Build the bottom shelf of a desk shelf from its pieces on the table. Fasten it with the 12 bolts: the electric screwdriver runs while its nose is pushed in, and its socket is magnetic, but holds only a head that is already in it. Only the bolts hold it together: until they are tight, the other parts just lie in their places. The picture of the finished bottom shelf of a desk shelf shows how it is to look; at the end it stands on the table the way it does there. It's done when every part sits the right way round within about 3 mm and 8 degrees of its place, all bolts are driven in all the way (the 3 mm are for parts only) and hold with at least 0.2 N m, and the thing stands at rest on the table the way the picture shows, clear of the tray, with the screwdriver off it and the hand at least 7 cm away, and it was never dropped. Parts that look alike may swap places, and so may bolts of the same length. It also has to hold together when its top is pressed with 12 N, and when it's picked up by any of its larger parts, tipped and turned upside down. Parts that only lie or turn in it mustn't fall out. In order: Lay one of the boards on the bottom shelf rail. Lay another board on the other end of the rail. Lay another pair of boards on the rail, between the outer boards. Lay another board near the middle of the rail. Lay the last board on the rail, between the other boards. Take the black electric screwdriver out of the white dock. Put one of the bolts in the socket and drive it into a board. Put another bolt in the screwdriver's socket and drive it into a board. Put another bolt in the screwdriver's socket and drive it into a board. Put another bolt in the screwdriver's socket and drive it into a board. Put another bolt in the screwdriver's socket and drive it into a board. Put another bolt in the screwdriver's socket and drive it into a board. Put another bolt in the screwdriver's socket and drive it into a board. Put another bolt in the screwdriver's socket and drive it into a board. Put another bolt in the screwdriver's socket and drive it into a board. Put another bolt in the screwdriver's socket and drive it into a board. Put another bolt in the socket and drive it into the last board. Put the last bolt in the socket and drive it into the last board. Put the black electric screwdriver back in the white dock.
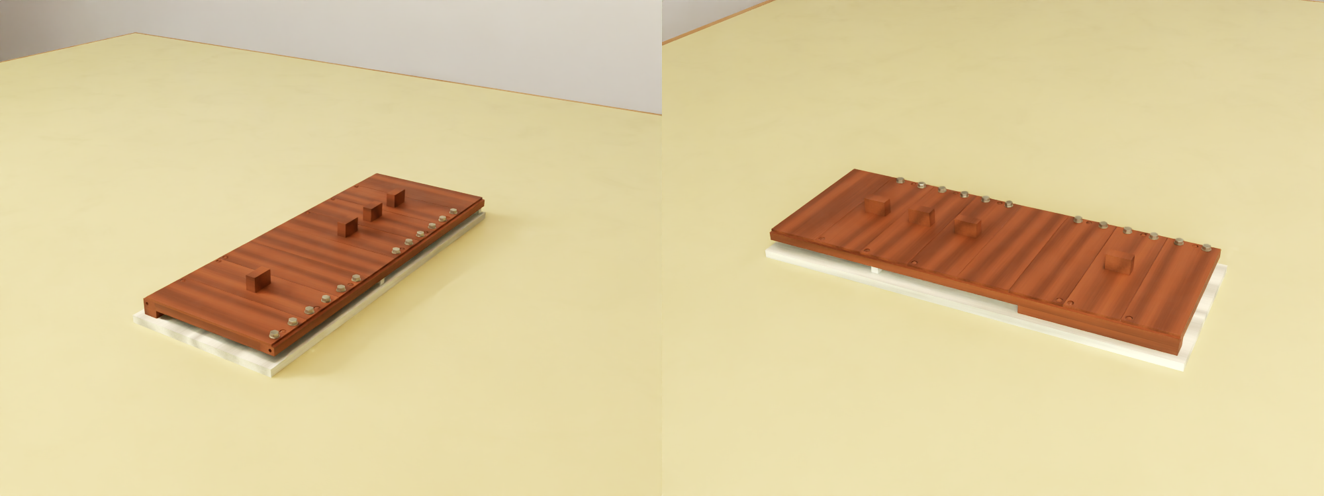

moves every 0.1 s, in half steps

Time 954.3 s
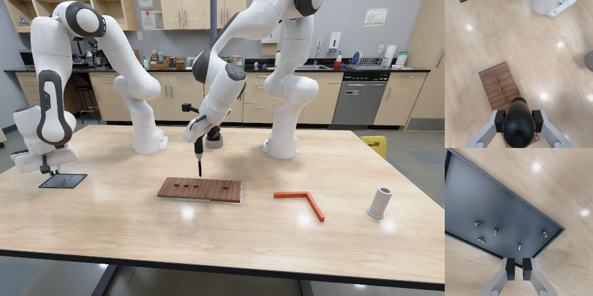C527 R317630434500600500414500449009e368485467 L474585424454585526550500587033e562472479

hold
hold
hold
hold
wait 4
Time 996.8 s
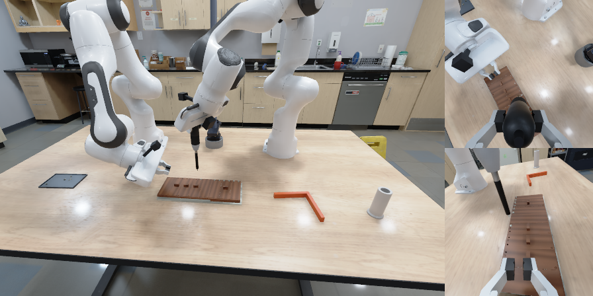C527 R444614415589546506497517402010e389484461 L471576423456585531557500582033e564472480

R390512488523504538500 L487532517498480500500
R392514484523504538500 L493530509500488500500
R390514480521504538500 L494530505
R390514478519506538500 L498526502500498500500
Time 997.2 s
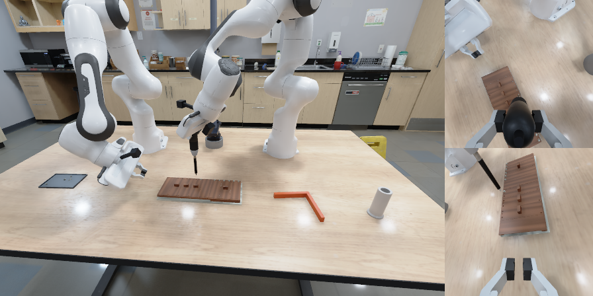C527 R420617412574566512487532406010e388481466 L469582425454585527551500586033e561472479

R390514478517508539500 L498518502
R390512480516510539500 L500510500
R388510484513512537500
R389510494511512535500
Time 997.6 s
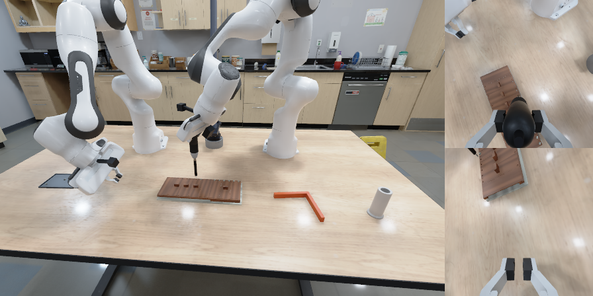C527 R397619409556582515471537412010e385481467 L469585425454585527550500586033e560473478

R388514504509514535500 L500498500
R387514514507514534500
R387514520505514532500
R390510524503516532500
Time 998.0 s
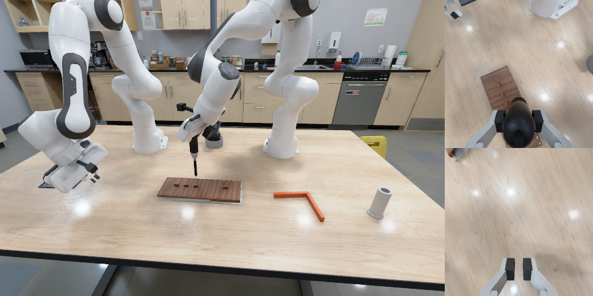C527 R373622412538591515454532418010e383481468 L469585425454585527550500586033e560473478

R392508526501516530500
R394508528499518530500
R394510532497518528500
R399510541496518526500
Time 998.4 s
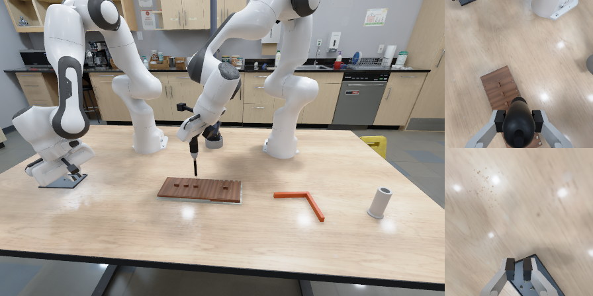C527 R351624418520597510438520425010e380480470 L469585425454585527550500586033e560473478

R402512549494518525500
R410512554492518525500
R414512554492518523500
R428512547494514519500
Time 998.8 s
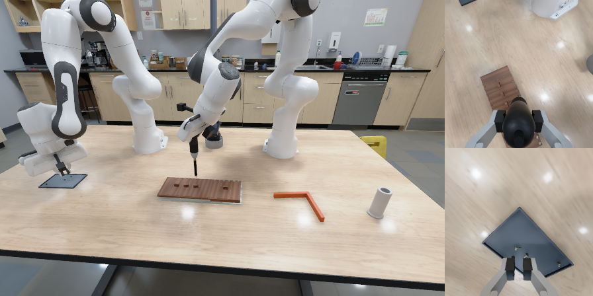C527 R332626429506600503426506433010e376481471 L469585425454585527550500586033e560473478

R445514537495512514500
R468516525497508510500
R485520511
R496516500
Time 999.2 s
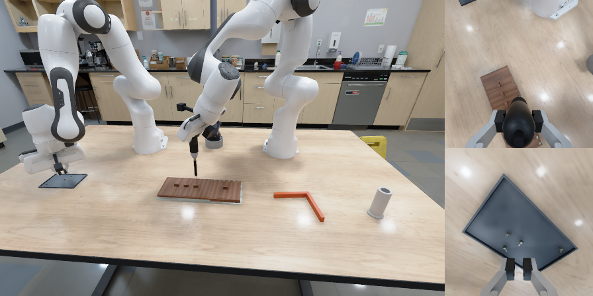C527 R326629433500600500423500436010e372483469 L469585425454585526550500586033e560473478

R498508498500500500500
R500500500
hold
hold
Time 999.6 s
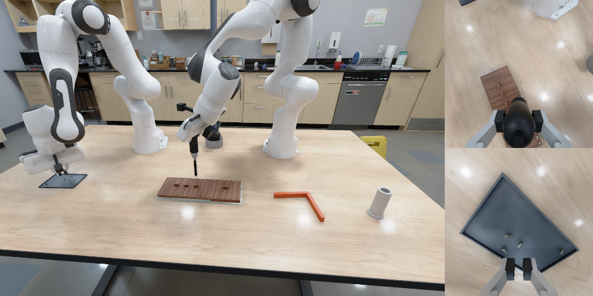C527 R326630433500600500423500436010e371483469 L469585425454585527550500586033e560473478

hold
hold
hold
hold
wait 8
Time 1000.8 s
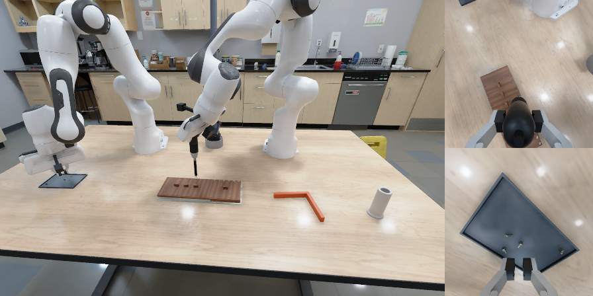C527 R326630433500600500423500436010e371483469 L469585425454585527550500586033e560473478

hold
hold
hold
hold
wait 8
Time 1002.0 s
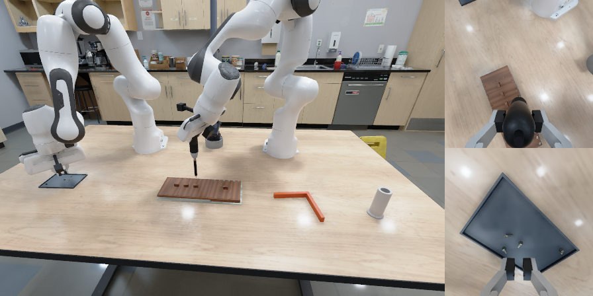C527 R326630433500600500423500436010e371483469 L469585425454585527550500586033e560473478

hold
hold
hold
hold
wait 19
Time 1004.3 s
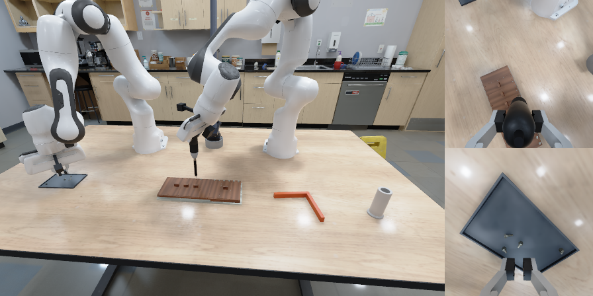C527 R326630433500600500423500436010e371483469 L469585425454585527550500586033e560473478

hold
hold
hold
hold
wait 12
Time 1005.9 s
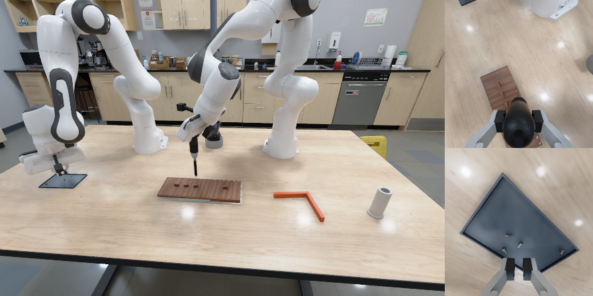C527 R326630433500600500423500436010e371483469 L469585425454585527550500586033e560473478

hold
hold
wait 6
R500504500 L500500500
R500510500500504500500 L500504500
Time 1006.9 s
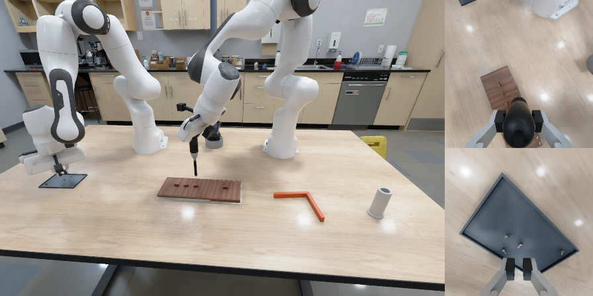C527 R326630433500600500423500436010e371484468 L469585425454585526550500586033e560473478

R500514500500506500500 L500508498
R498516500500506500500 L500508498
R500516500500504500500 L500506498
R500512500 L500506500
